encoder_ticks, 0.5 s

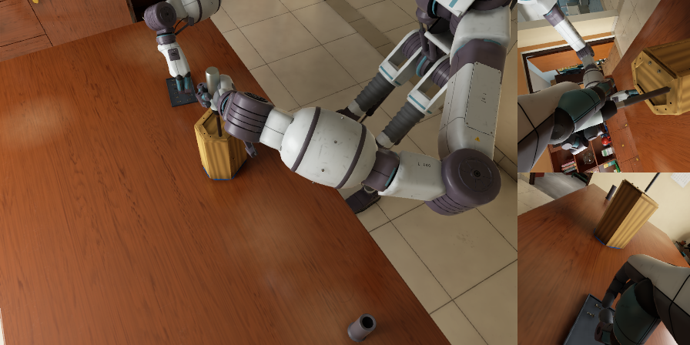R joints 71 51 -41 88 93 -76 -60, 727 -300 39, 0 2 -100, 16 99 2, 0, tips 24 45 133, 27 71 135, 9 55 93. L joints 102 47 -67 97 -52 50 50, 797 41 327, 65 -64 -42, 72 70 6, 0, tips 83 -119 97, 31 -46 93, 7 -40 76. Torso joints 413. Base. Camera 962 710 1008, -26 -49 -83, -89 46 1
2851,2624,1581,3052,3112,1187,1364,0,24,45,133,27,71,135,9,55,93,3206,2588,1289,3148,1461,2622,2619,0,83,-119,97,31,-46,93,7,-40,76,413,0,0,2048

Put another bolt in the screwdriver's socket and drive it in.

2851,2623,1581,3051,3111,1187,1364,0,24,45,133,27,71,135,9,55,93,3201,2588,1288,3146,1460,2622,2615,0,83,-118,98,32,-47,86,7,-45,70,413,0,0,2048
